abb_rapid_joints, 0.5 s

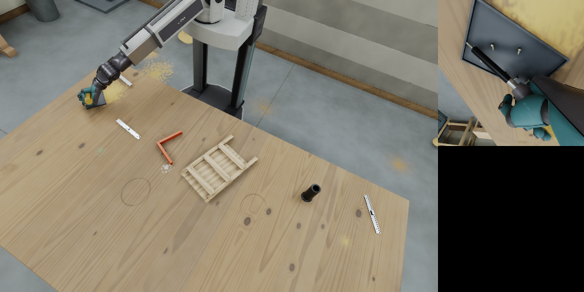R joints 21 68 129 -27 -18 -131, 733 -325 56, 75 -66 -3, 13 19 -97, 0, tips 36 65 101, 19 32 74, 5 29 74, -9 26 68, -20 28 67. Torso joints 660. Base. Camera 1124 621 943, -50 -21 -84, -49 87 7
MoveAbsJ [21.1,68.1,129.3,-26.7,-17.6,-131.5], vmax, fine, tool0;
g_MoveTo 0.0;
Set_thumb [35.9,65.4,101.5];
Set_index [19.2,31.6,73.5];
Set_middle [5.3,29.2,74.3];
Set_ring [-8.7,26.1,68.3];
Set_little [-20.3,27.5,67.0];
Set_torso [660.0];
Set_base [0.0,0.0,0.0];

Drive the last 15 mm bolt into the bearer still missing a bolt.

MoveAbsJ [20.7,69.2,126.6,-25.1,-18.9,-132.7], vmax, fine, tool0;
Set_thumb [34.3,67.5,100.7];
Set_index [19.8,30.6,66.6];
Set_middle [5.3,29.2,74.2];
Set_ring [-8.5,27.2,58.3];
Set_little [-18.0,28.6,52.1];
